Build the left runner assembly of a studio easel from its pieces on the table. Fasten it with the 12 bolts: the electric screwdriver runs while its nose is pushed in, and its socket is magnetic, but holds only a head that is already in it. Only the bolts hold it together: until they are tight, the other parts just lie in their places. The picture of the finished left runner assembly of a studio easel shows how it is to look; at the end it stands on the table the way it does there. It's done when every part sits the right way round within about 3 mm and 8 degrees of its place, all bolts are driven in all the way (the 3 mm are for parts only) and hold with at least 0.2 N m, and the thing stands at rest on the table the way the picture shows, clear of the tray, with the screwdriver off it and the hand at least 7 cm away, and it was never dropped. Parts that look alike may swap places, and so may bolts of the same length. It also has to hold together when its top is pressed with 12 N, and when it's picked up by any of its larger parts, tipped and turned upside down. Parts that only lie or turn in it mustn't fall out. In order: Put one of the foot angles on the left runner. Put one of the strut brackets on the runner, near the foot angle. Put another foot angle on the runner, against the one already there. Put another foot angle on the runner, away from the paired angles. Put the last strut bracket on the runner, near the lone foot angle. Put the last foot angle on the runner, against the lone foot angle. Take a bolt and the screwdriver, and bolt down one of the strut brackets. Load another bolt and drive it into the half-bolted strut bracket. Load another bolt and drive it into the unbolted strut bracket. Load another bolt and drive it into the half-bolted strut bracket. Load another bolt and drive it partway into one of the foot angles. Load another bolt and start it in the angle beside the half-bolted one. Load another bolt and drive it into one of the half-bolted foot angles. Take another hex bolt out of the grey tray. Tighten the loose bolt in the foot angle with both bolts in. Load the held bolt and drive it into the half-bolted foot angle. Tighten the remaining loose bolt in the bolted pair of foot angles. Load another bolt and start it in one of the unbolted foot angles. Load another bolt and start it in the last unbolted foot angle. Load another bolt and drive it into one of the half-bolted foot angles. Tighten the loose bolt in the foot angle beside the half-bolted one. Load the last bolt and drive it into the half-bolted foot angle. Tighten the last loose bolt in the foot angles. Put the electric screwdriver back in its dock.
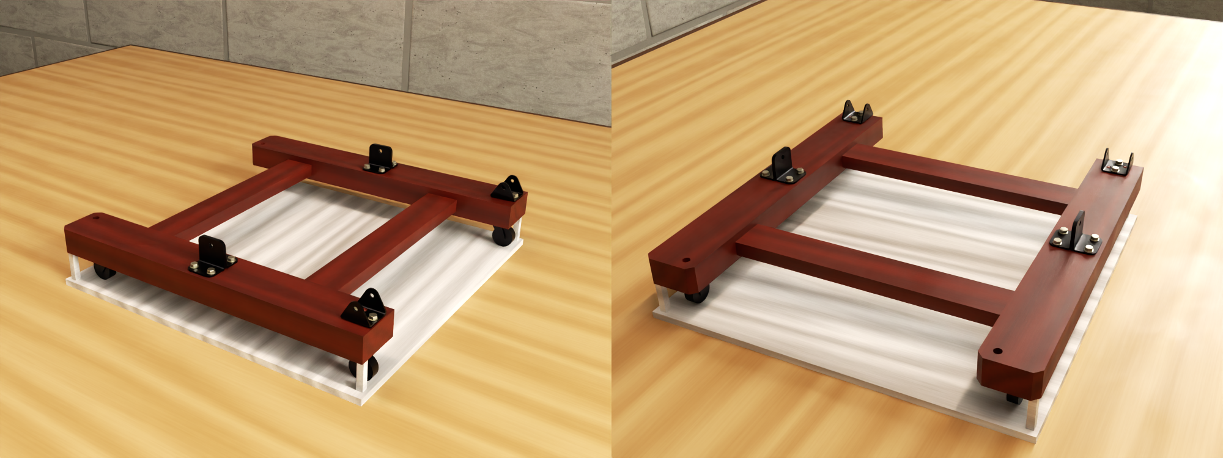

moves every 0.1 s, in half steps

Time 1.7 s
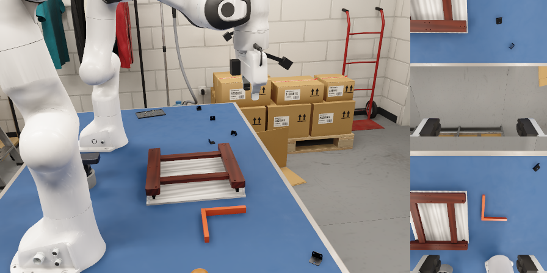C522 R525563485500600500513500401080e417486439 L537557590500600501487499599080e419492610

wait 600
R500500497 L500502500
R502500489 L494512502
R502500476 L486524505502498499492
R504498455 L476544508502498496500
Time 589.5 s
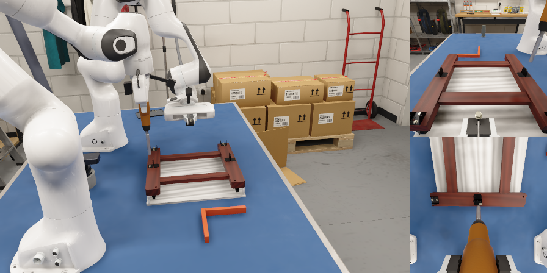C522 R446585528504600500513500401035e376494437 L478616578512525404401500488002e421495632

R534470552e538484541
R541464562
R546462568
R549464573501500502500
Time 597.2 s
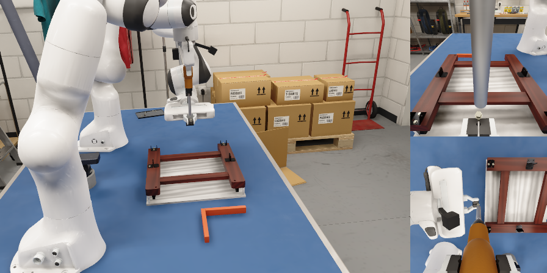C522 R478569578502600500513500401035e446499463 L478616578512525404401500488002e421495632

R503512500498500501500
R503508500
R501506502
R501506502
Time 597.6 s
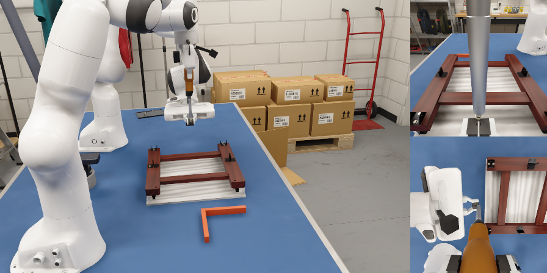C522 R479571578502600499513499401035e448500464 L478616578512525404401500488002e421495632

R500504500
R500502500
hold
R500502500
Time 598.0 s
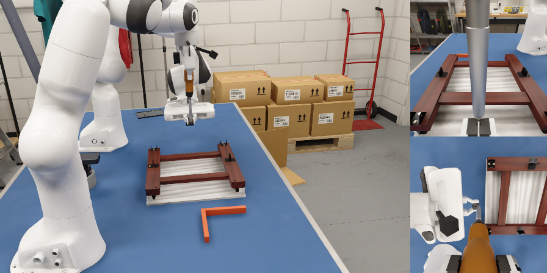C522 R479572578502600500513499401035e448500464 L478616578512525404401500488002e421495632

R500504500
R502508499
R502508499 L500498500
R502510499
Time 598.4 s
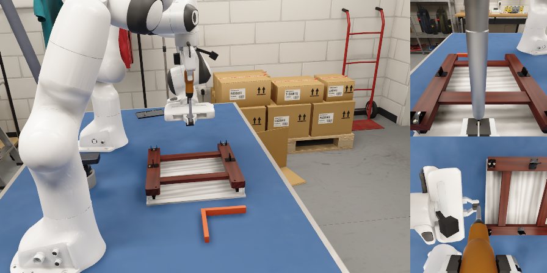C522 R479573578501600500513500401035e448500464 L478617578512525404401500488002e421495632

R500512500
R500512500 L499498498497500500500
R500512500 L500496497486500498500
L500496497475500496500
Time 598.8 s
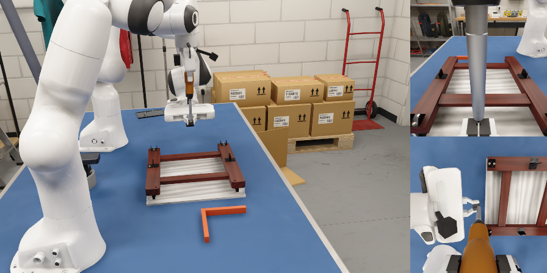C522 R479574579501600499513499401035e449501464 L478617578512519403401500488002e423496634

R499510498 L499496496466500495500
L499496496466500495500
R500508500 L500496497478498497500
hold
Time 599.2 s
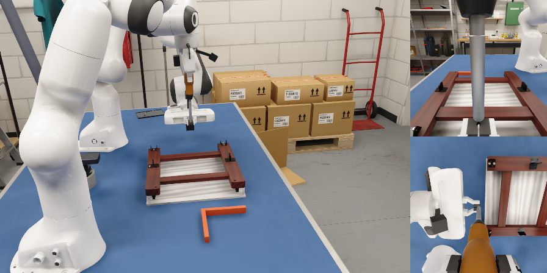C522 R479574579502600499513499401035e448501464 L478616577513501401401501487002e430505645

R502504499
R499502498
R499502498
hold
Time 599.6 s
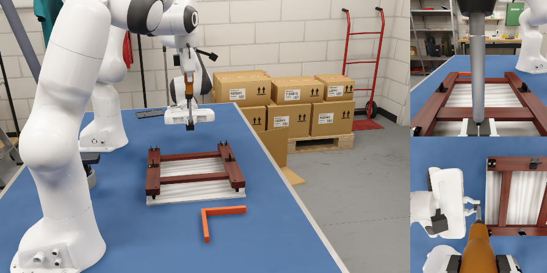C522 R479574578502600500513499401035e448500464 L478616577513500401401501487002e430505645

hold
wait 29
L500500500500500500514
L500500500500500500510
hold
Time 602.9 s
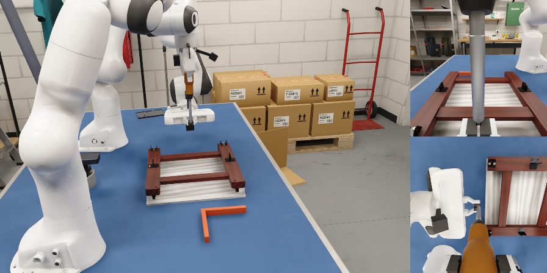C522 R479574578502600500513499401035e448500464 L478617577513501401401501487003e430505645

hold
hold
R500492500 L500500500
R500486500
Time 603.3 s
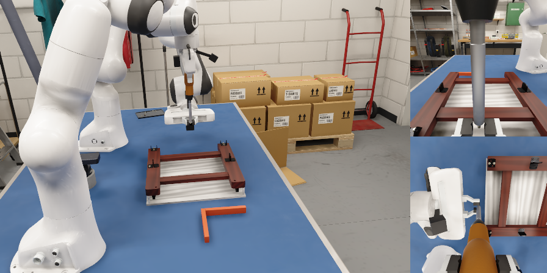C522 R479575578502600499513499401035e448500464 L478616577513500401401501487012e430505645

R498482497 L498500507
R493482490 L497500517501502502500
R485484473 L497502537505500506500
R475486456 L499504556507500510503
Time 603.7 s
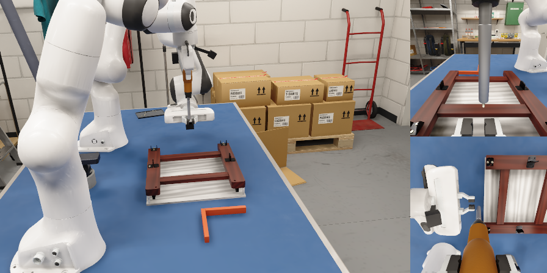C522 R478572577502600500513500401035e445498462 L478616579512501401401500488012e428504645

R465496439 L495506571513500515500
R457508425 L493510578519498519500
R455516419 L494512579520498520495
R455520419 L494514579518498521500
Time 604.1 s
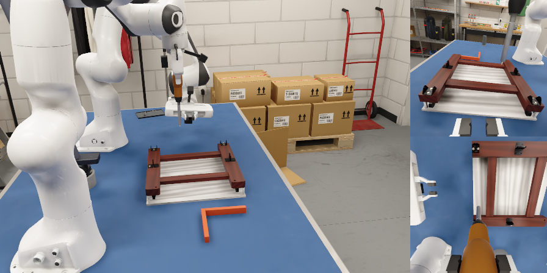C522 R468573561501600500513500401035e422489454 L477618597513515402402488485015e423500644

R457520422 L497512580521496522500
R456518423499500498500 L495512578521496522500
R454516424 L497510580521496522500
R453518426 L497510580521494522500
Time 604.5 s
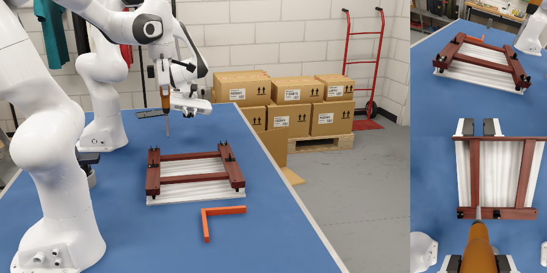C522 R460577547502600501514501401035e392490451 L476621612512529405405476480009e419498643

R457524432 L499510580523494521500
R465530439 L499510580521494519500
R478534457 L499510583521492519500
R487536475 L496510582521490519500
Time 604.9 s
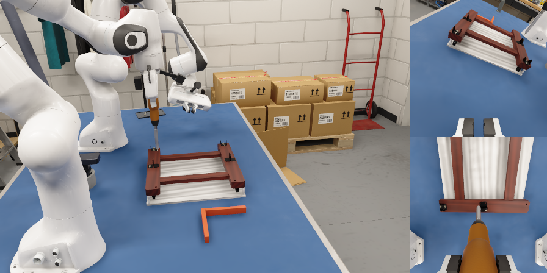C522 R452584532502600501514500401035e380493444 L476623631511547413411465470009e416496642

R493532490 L495510581521490519500
R496526498 L491510582521490519500
R500520500 L485510581521490519500e486498508
R500514500 L478510578521490519500
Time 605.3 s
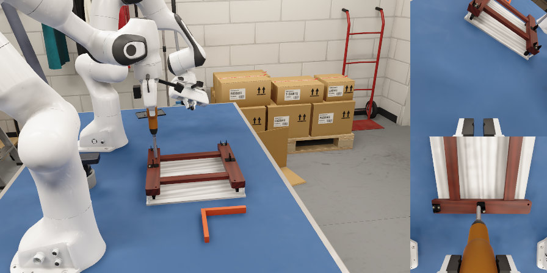C522 R451590531502600500513499401035e381492445 L473625649510561422420458457009e414496644

L470510577523488518500
L463510575522486516500
L456510568522486516500
L448512561522486516500
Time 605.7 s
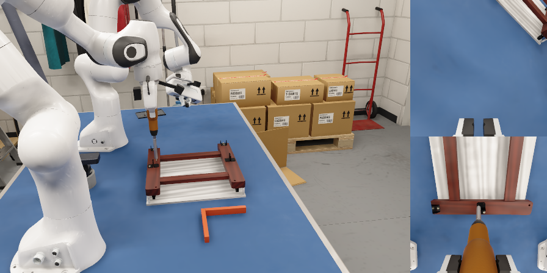C522 R451591531502600500513500401035e382492445 L466627665509574433430457443009e411495644

L442510556522486516500
L436512555522486516500
L436512555522486513500
L436512555522486513500
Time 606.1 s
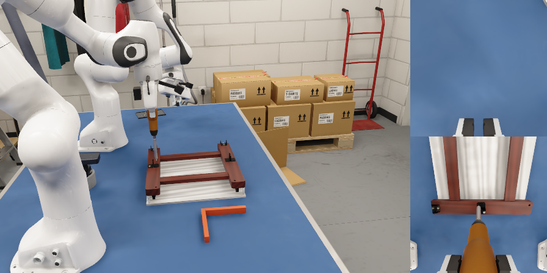C522 R451591531502600500513500401035e382492445 L455629676507583445440459431009e407493642

L436510552522484513500
L437510549522484513500
L438510551524484512500
L438514551523484511500
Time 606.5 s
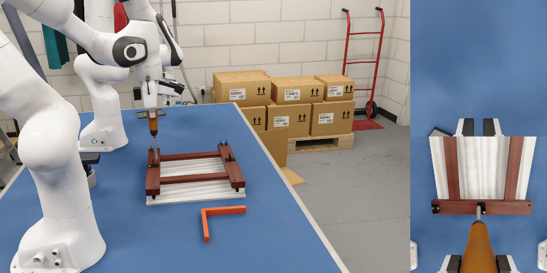C522 R451591531502600500513500401035e382492445 L441631687505591460453467418009e403492641

L438512554523482511500
L436512555523482511500
L436510555523482508500
L436510552523482508500
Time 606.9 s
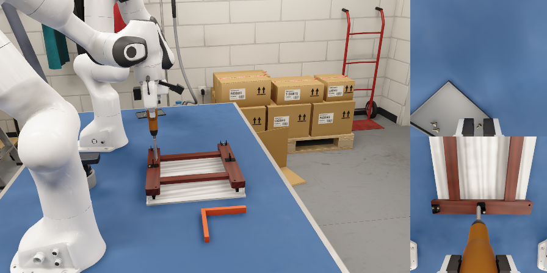C522 R451591531502600500513500401035e382492445 L428633699503597476466478408009e401492643

L436512552523480508500
L438516551523482508500
L442518546521484505500
L451520538518486504500
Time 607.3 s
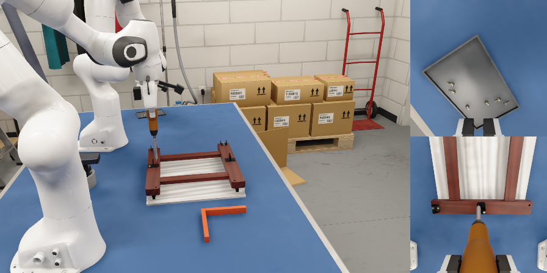C522 R451591531502600500513500401035e382492445 L415636710501600492480493402009e400494647

L465520526512490503500
L481516514507496502500
L492508506503498500500
hold
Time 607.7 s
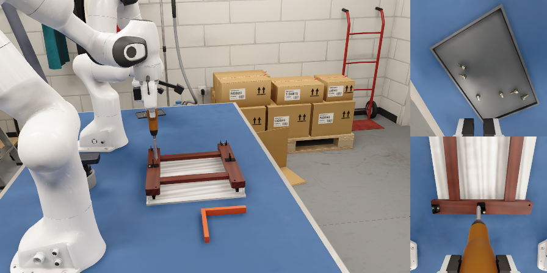C522 R451591531502600500514500401035e382492445 L409639715500600500486500401009e401496651

hold
L500500500
hold
hold
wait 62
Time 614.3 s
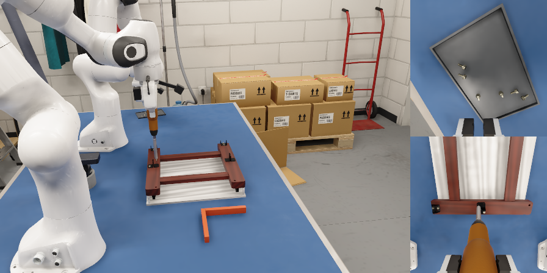C522 R451591531502600500513500401035e382492445 L408639715500600500486500401009e401496651

hold
hold
hold
hold
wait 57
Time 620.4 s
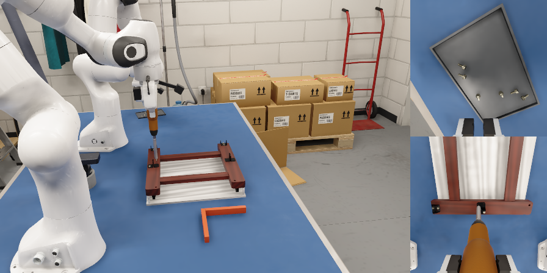C522 R451591531502600500513500401035e382492445 L408639715500600500486500401009e401496651

hold
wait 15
R500502500 L500502500
R500506503499500498500 L503506500
R499510506 L504514499
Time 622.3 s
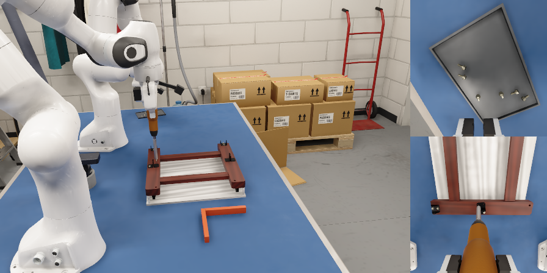C522 R451592531502600499513499401035e382492445 L409640715500600500486500401009e401496651

R501510504 L509524498500502500500e504514522
R500508500 L510532497
R499506498 L508532497500502500500
R500504500 L504526499
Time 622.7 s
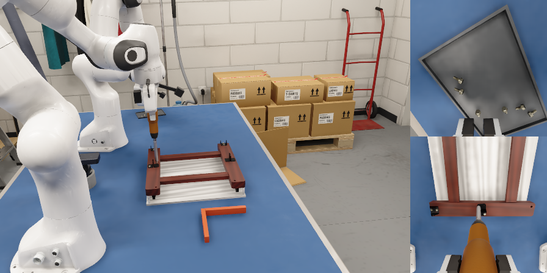C522 R451594531503600499514499401035e384491446 L410646715500600500485500401009e403499657

R500502500 L503518500
R500502500 L503510500
R500502500 L498508501
R502504499 L498508501
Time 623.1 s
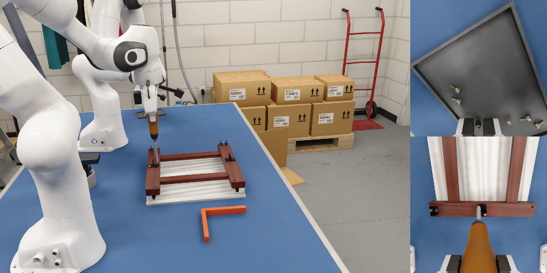C522 R451594531503600499514499401035e384491446 L411648715500600500485500401009e403501659

R502502496501500502500 L500508500
R502502496502500503500
L500504500
R502500499
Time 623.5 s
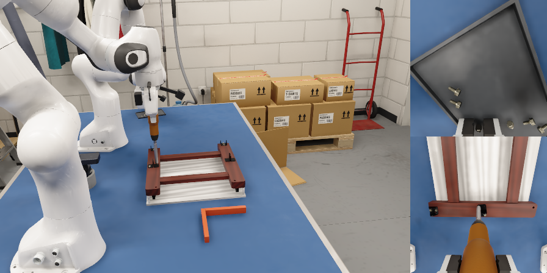C522 R451595531501600500514500401035e385491446 L411649715500600500485500401009e403502660

hold
hold
L500500500500500500491
hold
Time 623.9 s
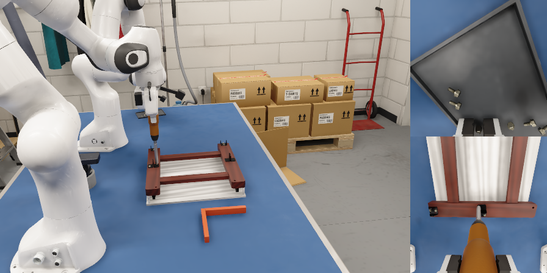C522 R451595531501600500514500401035e385491446 L411650715500600500485500401009e403502661

hold
hold
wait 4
L502500499
L503502498
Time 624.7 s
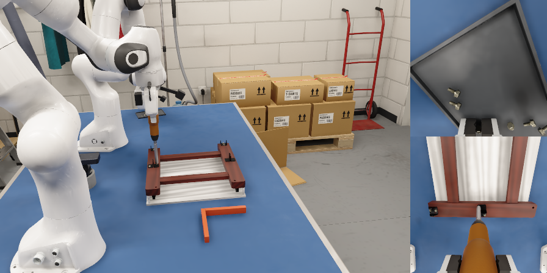C522 R451595531501600500514500401035e385491446 L411650715500600500485500401006e404502661

L504502499
L509502498
L510502497
L510502497
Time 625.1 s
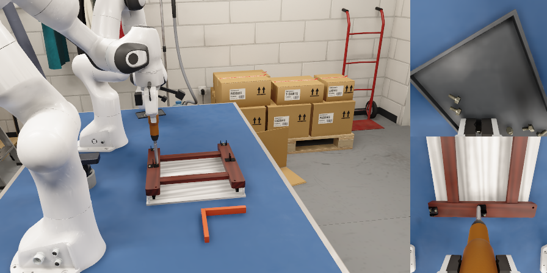C522 R451595531501600500514500401035e385491446 L412650715500600500485500401006e404502660

L509500498
L510500500
L510500500
L509500498
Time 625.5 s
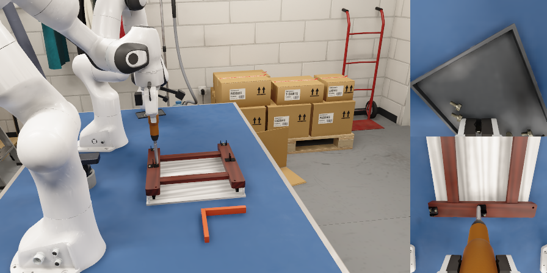C522 R451595531501600500514500401035e385491446 L415650714500600500485500401006e405502660

L509500498
L507500500
L504500499
hold
